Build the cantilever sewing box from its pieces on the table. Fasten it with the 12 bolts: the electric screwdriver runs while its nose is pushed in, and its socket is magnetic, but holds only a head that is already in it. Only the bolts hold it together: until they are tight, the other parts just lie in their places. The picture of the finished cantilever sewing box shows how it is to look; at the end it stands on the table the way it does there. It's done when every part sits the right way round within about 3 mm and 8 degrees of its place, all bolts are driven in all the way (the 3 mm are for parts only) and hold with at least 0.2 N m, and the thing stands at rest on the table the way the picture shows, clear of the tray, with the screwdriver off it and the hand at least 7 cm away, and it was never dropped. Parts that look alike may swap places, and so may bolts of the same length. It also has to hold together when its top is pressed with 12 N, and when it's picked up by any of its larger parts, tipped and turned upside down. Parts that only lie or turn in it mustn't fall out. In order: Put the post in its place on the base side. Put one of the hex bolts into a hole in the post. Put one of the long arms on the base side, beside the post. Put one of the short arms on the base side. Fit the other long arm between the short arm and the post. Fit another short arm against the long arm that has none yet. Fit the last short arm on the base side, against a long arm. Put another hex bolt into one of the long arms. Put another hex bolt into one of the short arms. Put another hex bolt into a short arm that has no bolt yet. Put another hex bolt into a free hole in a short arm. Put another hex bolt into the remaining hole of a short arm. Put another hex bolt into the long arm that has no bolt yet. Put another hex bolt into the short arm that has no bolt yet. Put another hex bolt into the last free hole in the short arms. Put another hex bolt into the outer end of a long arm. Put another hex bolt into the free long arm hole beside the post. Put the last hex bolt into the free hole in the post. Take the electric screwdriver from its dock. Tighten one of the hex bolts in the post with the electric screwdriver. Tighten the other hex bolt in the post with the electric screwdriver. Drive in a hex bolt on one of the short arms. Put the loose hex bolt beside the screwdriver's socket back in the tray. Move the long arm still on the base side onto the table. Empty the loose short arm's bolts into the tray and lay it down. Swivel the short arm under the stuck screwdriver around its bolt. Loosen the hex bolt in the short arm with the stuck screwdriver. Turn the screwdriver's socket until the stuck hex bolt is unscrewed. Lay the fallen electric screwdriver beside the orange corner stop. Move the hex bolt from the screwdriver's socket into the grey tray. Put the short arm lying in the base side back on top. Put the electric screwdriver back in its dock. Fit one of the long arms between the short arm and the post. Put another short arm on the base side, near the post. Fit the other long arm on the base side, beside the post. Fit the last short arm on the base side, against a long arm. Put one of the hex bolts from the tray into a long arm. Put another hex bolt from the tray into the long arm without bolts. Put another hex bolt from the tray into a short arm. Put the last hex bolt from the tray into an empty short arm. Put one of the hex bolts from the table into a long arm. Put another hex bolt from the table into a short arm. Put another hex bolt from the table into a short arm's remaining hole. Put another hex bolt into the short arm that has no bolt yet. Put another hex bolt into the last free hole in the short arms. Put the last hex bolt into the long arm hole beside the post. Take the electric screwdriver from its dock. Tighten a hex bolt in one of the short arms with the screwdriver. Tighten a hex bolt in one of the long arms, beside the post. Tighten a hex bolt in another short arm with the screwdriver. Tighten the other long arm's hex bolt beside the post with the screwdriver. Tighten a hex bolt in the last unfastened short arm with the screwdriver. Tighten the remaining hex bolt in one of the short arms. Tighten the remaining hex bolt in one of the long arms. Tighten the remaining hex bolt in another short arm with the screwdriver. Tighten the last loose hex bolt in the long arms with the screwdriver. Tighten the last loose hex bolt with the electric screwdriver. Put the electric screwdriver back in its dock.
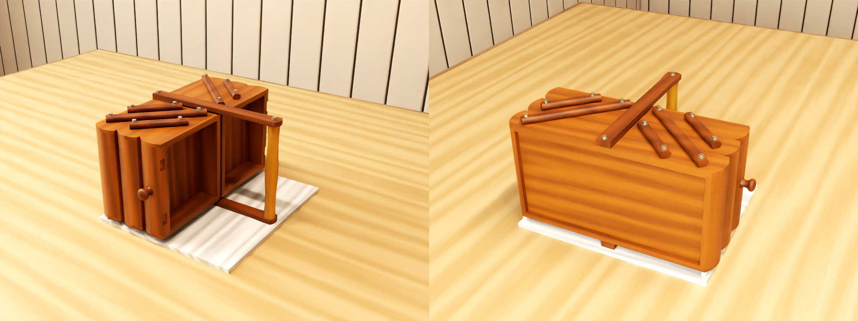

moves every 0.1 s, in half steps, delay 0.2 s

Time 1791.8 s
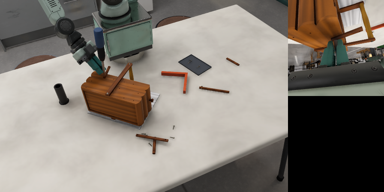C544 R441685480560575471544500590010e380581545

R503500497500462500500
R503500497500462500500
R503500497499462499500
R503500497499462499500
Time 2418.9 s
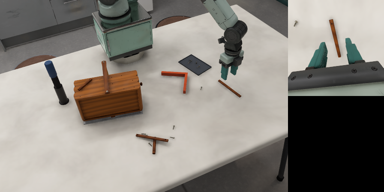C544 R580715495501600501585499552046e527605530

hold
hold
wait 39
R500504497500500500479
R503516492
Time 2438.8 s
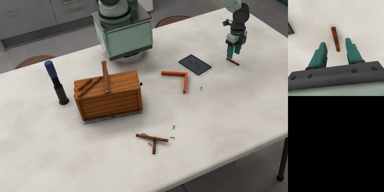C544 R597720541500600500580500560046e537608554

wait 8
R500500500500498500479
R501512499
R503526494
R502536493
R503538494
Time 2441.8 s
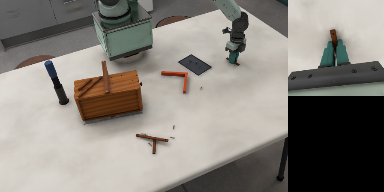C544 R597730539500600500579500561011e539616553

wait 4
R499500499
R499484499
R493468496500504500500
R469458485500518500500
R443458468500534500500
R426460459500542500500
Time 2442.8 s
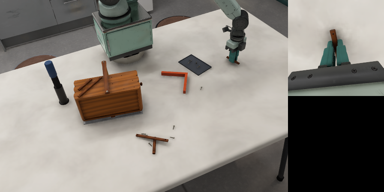C544 R596725539500600500581500559011e537609553

R418464456500546500500
R415466456501548501500
R415466456501550501500
R415466456500550500500
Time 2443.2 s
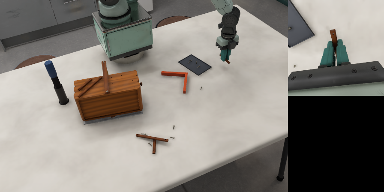C544 R579717529501600499596499529011e530594549

R415466456500550500500
R417466455500548503500
R414466455500550503500
R415466456500550500500
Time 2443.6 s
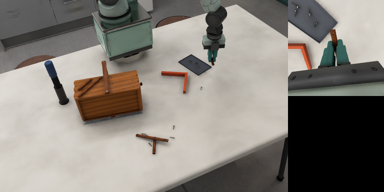C544 R561709519501600500600499492011e521582545

R417466455500548500500
R420464446500550500500
R424464442501552501500
R428464438501552501500
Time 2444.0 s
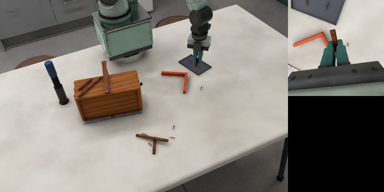C544 R542702509500600499590499456011e512573541

R431466435499550501500
R431468435499548501500
R429468435500546500500
R424470437500546500500
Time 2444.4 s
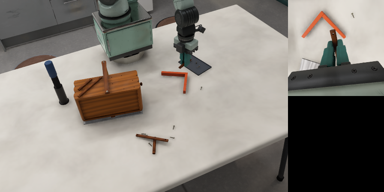C544 R527694495500600499566500425011e504568537

R423470441499546501500
R421470445500546503500
R420470449500544500500
R414472452500546500500
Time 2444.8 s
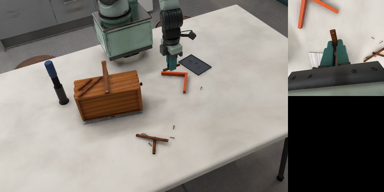C544 R510687481499600499535500406011e498566532

R412474456500546500500
R411478460499546501500
R408484466499546501500
R405494471501548501500
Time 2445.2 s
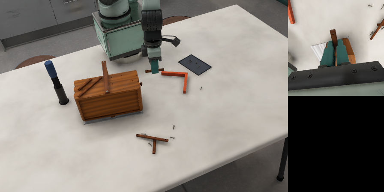C544 R492681471500600500501500400011e491564528

R405502477501548501500
R409512481500548500500
R414522487500544500500
R431530496499536501500
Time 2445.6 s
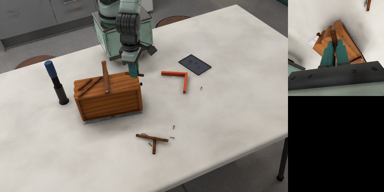C544 R471680465499600500465500406011e485566521

R453532503499526501500
R474528502
R492524500500504500500
hold
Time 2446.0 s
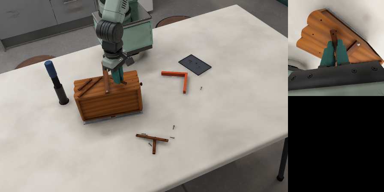C544 R458687464499600500443500418011e482569514

R501504501
hold
hold
hold
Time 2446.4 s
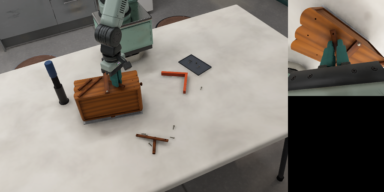C544 R457689464499600500443499418011e482570513

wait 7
R500502500
R500508500501498499500
R500510500
R501510499
R500510497
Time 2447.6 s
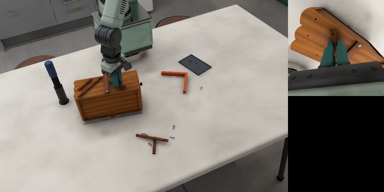C544 R457690464499600501443500418011e482571512

R499508499
R500506500
R500500500
hold
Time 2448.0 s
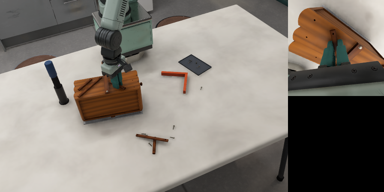C544 R457692464499600501443500418011e482572511

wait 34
R500500500500500500514
R500500500500500500505
hold
R500488500
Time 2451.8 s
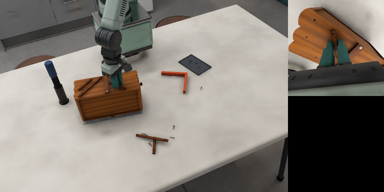C544 R457692464499600501443500418025e482572511

R500470500
R506456492500482500500
R512454483500458500500
R516462476500442500500
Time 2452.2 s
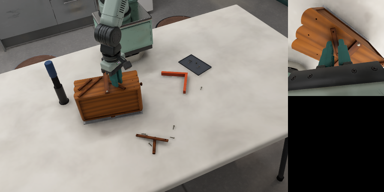C544 R458686463499600501448500415016e482569515

R516476474500434500540
R518486472500432500540
R519492471500434500540
R522496471500434500540
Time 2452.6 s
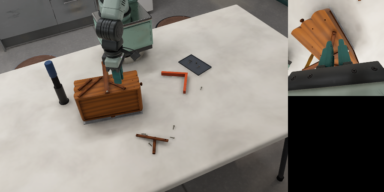C544 R461680458499600500493500400016e479566516

R521500472500434500540
R519502474501432499535
R518500472500432500500
R518500472500434500500
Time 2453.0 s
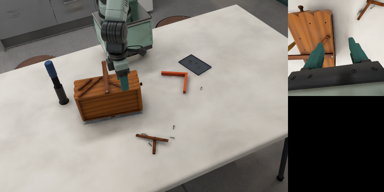C544 R466680452499600500543501410074e476568513

R521504472500434500500
R519510474500434500500
R519516474500434500500
R518524472500434500500
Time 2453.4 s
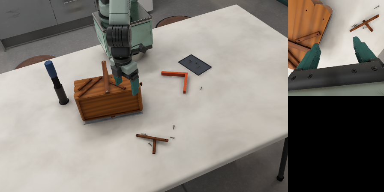C544 R470680446499600500582501442080e474570509

R518532472500432500500
R518536472499432499500
R521536472500434497500
R519538474500434500500
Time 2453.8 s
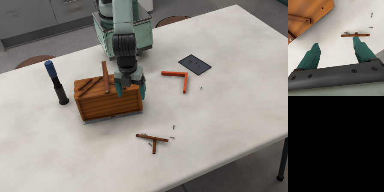C544 R475687440499600499600500491080e471576503

R519540474500432500500
R521540472500432500500
R519540471500434500500
R518538472500434500500
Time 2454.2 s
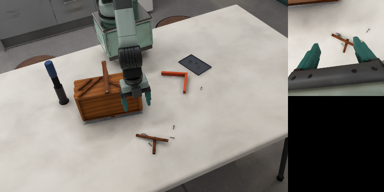C544 R478694434500600500594500535080e469582497

R519540474500432500500
R519538474499434499500
R519536474499438499500
R516532476500444500500
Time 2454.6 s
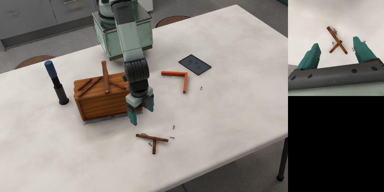C544 R483704428500600500560500580080e466594489

R513528482500454500500
R509524489500470500500
R504524496500486500500
R501516499
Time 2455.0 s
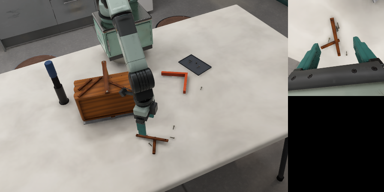C544 R486710424500600500530500596080e466602485

hold
hold
hold
hold
hold
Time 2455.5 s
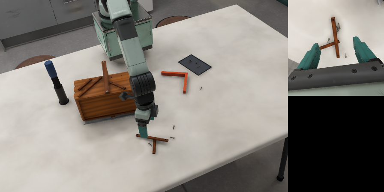C544 R487712424500600500528500596080e466604485

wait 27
R503506497496500490460
R510514496490502471460
R514520495485506454460
R517522492482506443460
R517520492481506441464
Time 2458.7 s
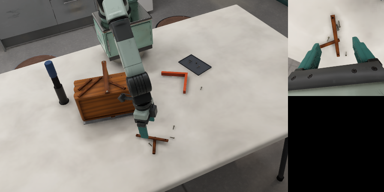C544 R488715423515599495529500596062e455603484

R514516492482506446500
R510516493486504461500
R503522494492502480500
R501520499
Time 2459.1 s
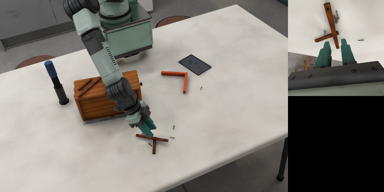C544 R491719422551584482533500594019e428616483

hold
hold
hold
R500500500
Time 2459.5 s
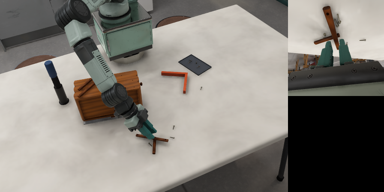C544 R492722421556581480534500594019e425619483

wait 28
R500504500
R500510500
R500512500
R500512500
R500510500
